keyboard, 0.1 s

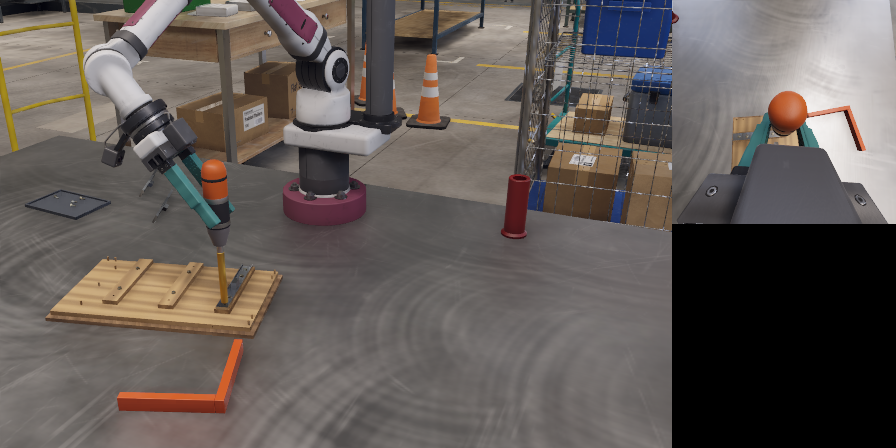R -169 386 897, 59 79 -20, -32 0 -95, 34. Camera 1318, 0 41 91, 100 1 0

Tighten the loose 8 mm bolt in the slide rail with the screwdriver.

> f1 x34
